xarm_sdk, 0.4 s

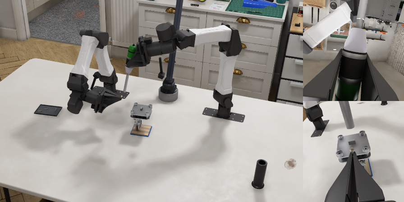R 340 -124 165, -11 97 -23, 99 12 1, 2. L 332 -74 339, 24 -94 -24, 97 24 4, 36. Camera 1810 527 1150, -80 -27 -53, -33 94 2
right.set_servo_cartesian([340.2, -123.7, 164.8, 177.3, -76.8, 99.3])
right.set_gripper_position(20)
left.set_servo_cartesian([332.2, -74.2, 338.6, 171.8, 75.7, 95.7])
left.set_gripper_position(404)

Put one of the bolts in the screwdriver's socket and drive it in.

right.set_gripper_position(0)
left.set_servo_cartesian([325.7, -79.5, 328.9, 172.2, 75.6, 95.0])
left.set_gripper_position(291)
